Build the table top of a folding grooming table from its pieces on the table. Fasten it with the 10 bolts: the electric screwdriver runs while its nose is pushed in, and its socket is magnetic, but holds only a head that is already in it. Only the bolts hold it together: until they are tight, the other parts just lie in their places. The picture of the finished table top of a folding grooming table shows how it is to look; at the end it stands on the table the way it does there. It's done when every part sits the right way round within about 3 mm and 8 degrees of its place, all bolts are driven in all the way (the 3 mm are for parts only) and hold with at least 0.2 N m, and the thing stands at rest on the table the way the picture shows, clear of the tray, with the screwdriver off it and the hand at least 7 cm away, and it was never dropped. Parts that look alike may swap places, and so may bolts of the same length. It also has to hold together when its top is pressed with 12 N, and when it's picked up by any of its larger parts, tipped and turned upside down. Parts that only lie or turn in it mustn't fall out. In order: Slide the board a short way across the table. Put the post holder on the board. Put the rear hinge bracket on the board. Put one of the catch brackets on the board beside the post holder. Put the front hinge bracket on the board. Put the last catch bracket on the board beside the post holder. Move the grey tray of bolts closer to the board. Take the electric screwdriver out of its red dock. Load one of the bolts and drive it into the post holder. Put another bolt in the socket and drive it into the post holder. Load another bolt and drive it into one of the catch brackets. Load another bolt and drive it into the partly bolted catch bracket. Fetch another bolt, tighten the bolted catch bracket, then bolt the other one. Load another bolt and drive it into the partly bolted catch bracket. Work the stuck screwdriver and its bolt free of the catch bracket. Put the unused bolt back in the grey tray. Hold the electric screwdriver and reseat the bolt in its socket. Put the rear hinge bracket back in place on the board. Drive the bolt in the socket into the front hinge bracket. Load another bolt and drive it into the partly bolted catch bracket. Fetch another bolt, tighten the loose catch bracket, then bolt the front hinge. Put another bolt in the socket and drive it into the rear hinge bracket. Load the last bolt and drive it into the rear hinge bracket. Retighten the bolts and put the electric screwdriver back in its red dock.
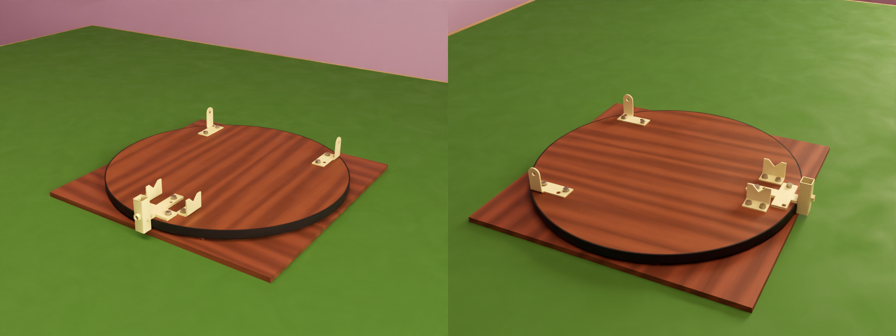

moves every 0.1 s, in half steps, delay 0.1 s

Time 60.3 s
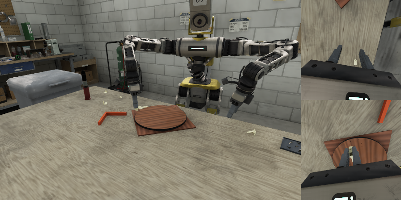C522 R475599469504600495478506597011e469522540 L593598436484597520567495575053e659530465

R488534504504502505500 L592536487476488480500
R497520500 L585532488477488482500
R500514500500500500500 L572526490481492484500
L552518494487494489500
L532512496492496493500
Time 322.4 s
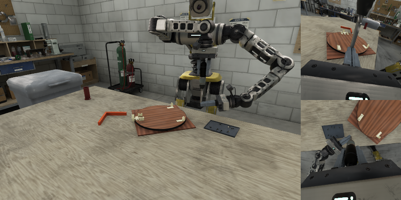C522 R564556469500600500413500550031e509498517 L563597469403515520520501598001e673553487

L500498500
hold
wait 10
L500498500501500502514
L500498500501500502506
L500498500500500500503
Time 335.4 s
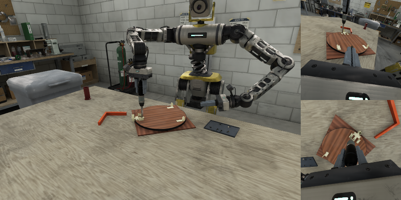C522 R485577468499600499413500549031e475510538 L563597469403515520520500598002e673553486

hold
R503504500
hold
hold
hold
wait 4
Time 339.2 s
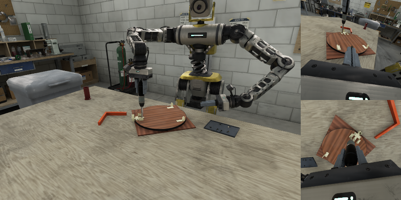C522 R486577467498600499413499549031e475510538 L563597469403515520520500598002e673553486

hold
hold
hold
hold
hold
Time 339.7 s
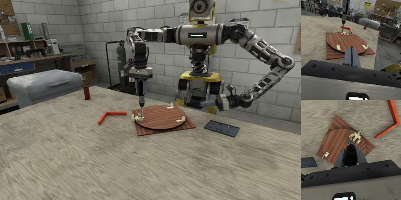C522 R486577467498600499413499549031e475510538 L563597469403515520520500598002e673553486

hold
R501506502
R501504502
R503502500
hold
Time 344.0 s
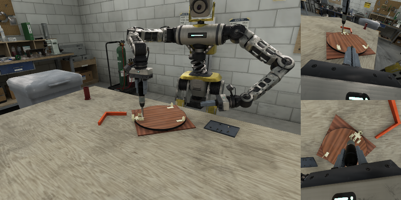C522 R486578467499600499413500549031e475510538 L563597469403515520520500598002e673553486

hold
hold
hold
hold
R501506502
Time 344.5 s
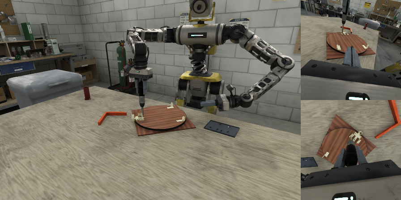C522 R486578467499600499413500549031e475510538 L563597469403515520520500598002e673553486

R501504502
R500502500
R500502500
R500502500
R500502500
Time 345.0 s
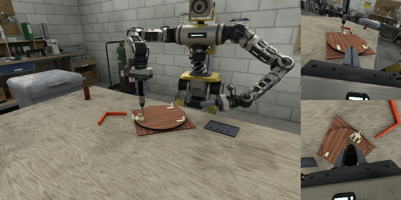C522 R486577467499600499413499549031e475510538 L563597469403515520520500598002e673553486

hold
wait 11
R500500500
R500496500
R500488500
R506474501
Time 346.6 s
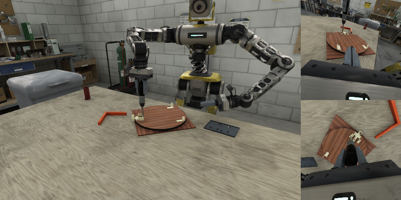C522 R486577467499600499413499549031e475510538 L563597469403515520520500598002e673553486

R514458499 L501500502
R534454500
R555456497
R575462497
R586468499
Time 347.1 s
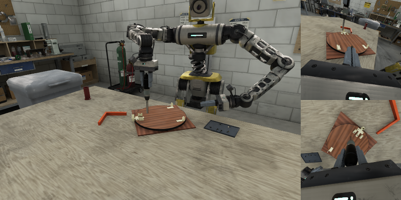C522 R495567467499600499413499549031e476505537 L563597469403515520520500598002e673553486

R593470502
R593470502
R596472502502500499500
R597472501e540478471
R596470502
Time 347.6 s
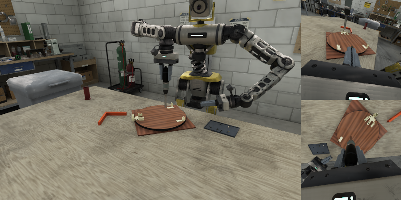C522 R520560467499600500413499549031e483500531 L563597469403515520520500598002e673553486

R595470505499500498500
R594470503
R594470500
R594474500502500499500
R592480504
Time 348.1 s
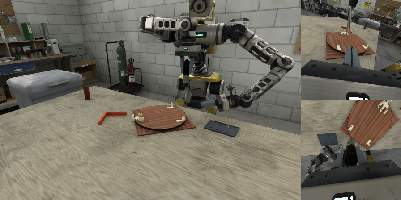C522 R545552468499600499413500549031e496495523 L563597469403515520520500598002e673553486

R581488505
R564494503
R544498503
R528500502
hold
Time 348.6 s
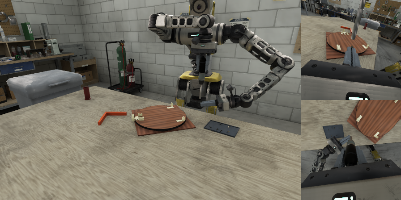C522 R563550469500600500413500550031e509494518 L563597469403515520520500598002e673553486

hold
R500498500
hold
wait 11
R500502500
R498506501
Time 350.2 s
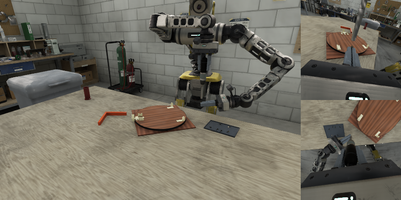C522 R564551469500600500413500549031e510494517 L563597469403515520520500598002e673553486

R500510503e498498501
R500514503
R500516503
R500516503
R498514501
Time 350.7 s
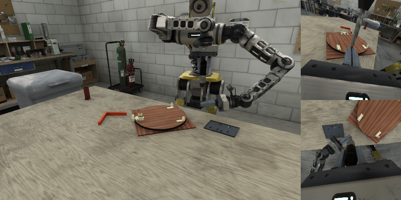C522 R564554469500600500413500549031e510495517 L563597469403515520520500598002e673553486

R498510501
R497510500
R499512498
R500512500
R500512500
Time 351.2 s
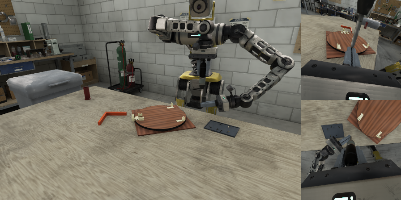C522 R563557469501600500413501550031e509496517 L563598469403516520520500598002e673553486

R498510501
hold
R498504501
R501500502
R501498502
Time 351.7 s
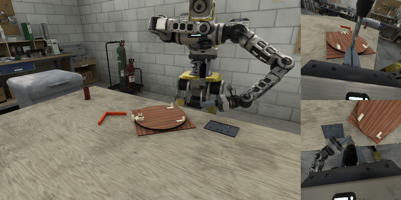C522 R563557469500600500413500549031e509497517 L563597469403516520520500598002e673553486

R501500502
hold
R501502502
hold
hold
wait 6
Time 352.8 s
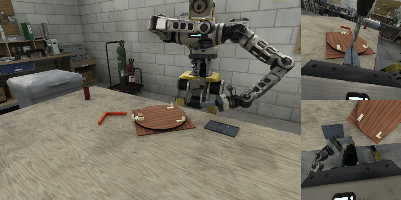C522 R564557469500600500413500549031e510496517 L563597469403515520520500598001e673553486

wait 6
L500498500501500502514
L500498500501500502506
L499498498498500501503
L500500500
R500498500 L500500500
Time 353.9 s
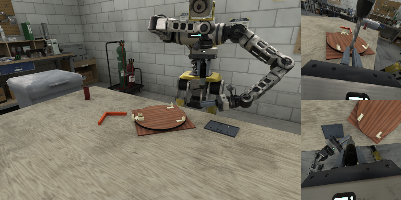C522 R564557469500600500413500549031e510496517 L563597469403515520520501598009e673553486

R500494500 L502500499
R496492501 L508500497
R483488500 L519500496
R463488500501500504500 L531500492498500497500
R437494499500500510500 L539502489488502494500
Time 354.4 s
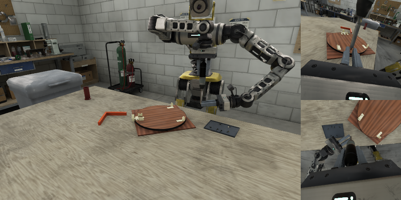C522 R563556469502600499413502549031e508496517 L565596469403514520520501598007e674552487

R422504498496500508500 L537504486477506492500
R404512501496500508500 L527510480463510487500
R397516501497500510500 L518512474453512483500
R397518498497500510500 L512516476446516480505
R399520497497500510500 L511516475445518478500
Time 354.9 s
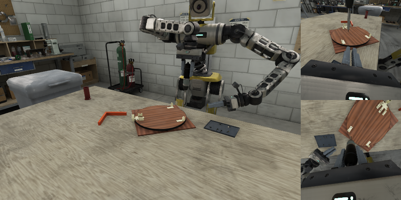C522 R541558469493600497413496549031e496496523 L573598464407529520528523593007e677545485

R402520497497500510500 L510516473446522477500
R403520499497500510500e459502532 L510516473446526477497
R400520499496500508500 L513518473448530476500
R399520497496500508500 L514516475451532477500
R400520499497502510500 L513514473451534477500
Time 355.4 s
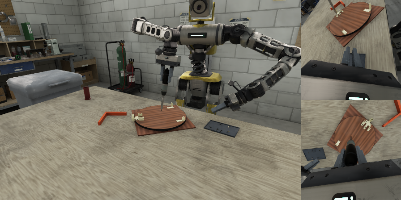C522 R514564469485599494414490549031e483497532 L576603457420557518554556563008e676540480

R407518498497502510500 L513516473454536477500
R423514499498500507500 L512516472457538475500e478488477
R442510498499500506500 L513516473458540473500
R467506499498500504500 L512514472461544474500
R487500499 L514514472466546473500
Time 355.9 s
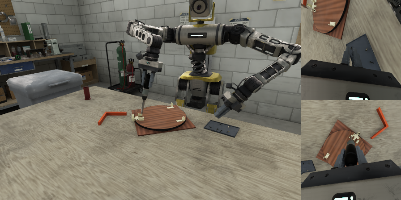C522 R491569468478597492415485550031e476500538 L579606450440579513580558514008e671536474

L514514472467548472500
L516514474470548472500
L516512474473550473500
L516510474476552470500
R500498500 L516510474479552471500
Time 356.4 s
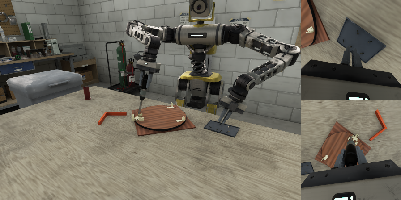C522 R490569468478597491415485550031e476500539 L583610442467594508586533461008e663536469

L514510475482552471500
L514508475487548472500
L512506479490542475500
L508504484491530481500
L506502491495518489500
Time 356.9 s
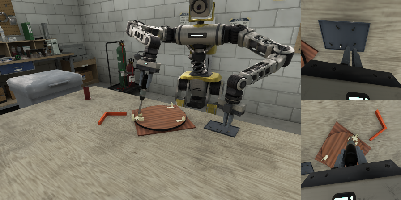C522 R490569468478597491415485550031e476500539 L586613436494600502564505423008e652536464

L502502496499508496500
hold
hold
hold
hold
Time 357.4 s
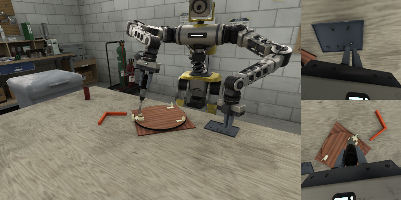C522 R490569468478597491415485550031e476500539 L587613434499600500557501418008e650536463

hold
hold
hold
hold
hold
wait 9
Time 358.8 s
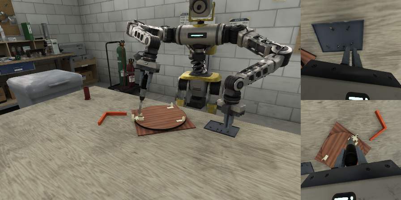C522 R490569468478597491415485550031e476500539 L587613434499600500557501418008e650536463

hold
hold
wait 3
R501500502 L500502500
R501504504 L500510500
R502510506 L500520500
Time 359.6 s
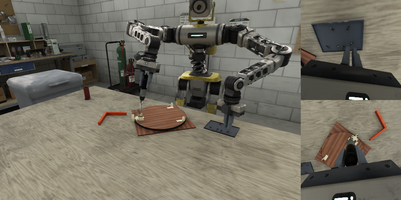C522 R490569469478597491415485550031e476500539 L587613434499600500557501418008e650536463

R503518508 L499528498
R503524510 L499528498
R501526509 L500522500
R502520506 L501516502500500500503
R502514503 L501508502500500500503
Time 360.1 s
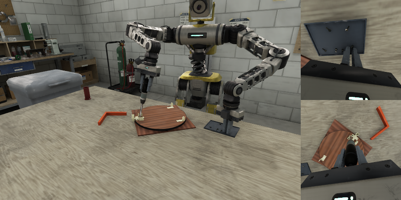C522 R490575471478597491415485550031e475503539 L587620434499600500557501418008e648539464

R503508500 L500504500500500500491
R502504499
R499502498500500497500
R490500497504500492500
R484496495505500486500
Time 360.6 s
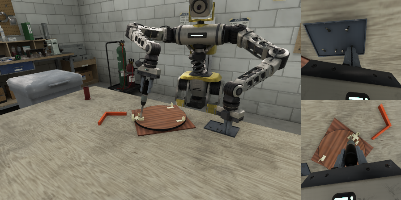C522 R490577471479597491415486550031e475504539 L587620434499600500557501418002e648539464

R474494492509500481500
R469498488509500479500
R471498487507500480500
R478500487505500484500
R485500489503500490500
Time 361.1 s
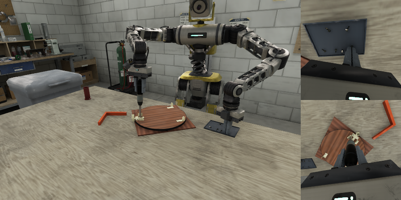C522 R483576468497600498413498550031e474508539 L587620434499600500557501418002e648539464

R492502493502500496500
R496502495
hold
R499504498
hold
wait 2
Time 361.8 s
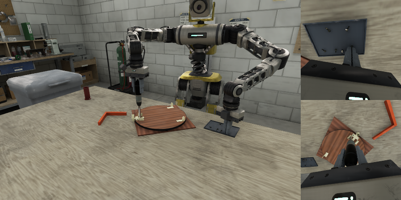C522 R482576467500600500413500550031e476509537 L587620434499600500557501418002e648539464

hold
hold
hold
hold
hold
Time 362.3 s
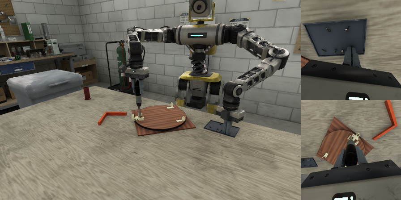C522 R482577467500600500413500550031e475509538 L587620434499600500557501418002e648539464

R500498497
hold
hold
R500498500
hold
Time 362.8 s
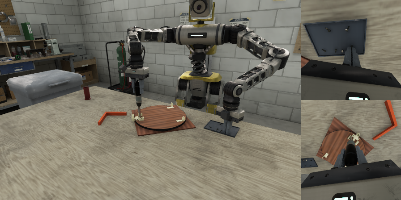C522 R482577467500600500413500550031e476509537 L587620434499600500557501418002e648539464

hold
hold
hold
hold
L501502502
